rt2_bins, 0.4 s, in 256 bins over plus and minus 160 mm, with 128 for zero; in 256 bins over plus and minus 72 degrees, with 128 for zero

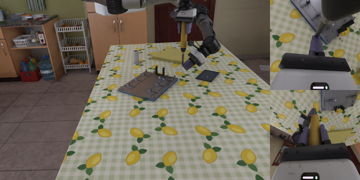R 556 101 310, -1 0 -100, -86 -51 1, 31. L 562 119 112, -26 -74 -63, -95 32 0, 0. Base. Camera 1434 -613 571, -80 38 -47, 46 89 -6

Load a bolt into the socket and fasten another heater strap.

0 127 127 128 128 128 115 255 128 128 128 128 128 128 255 128 128 128
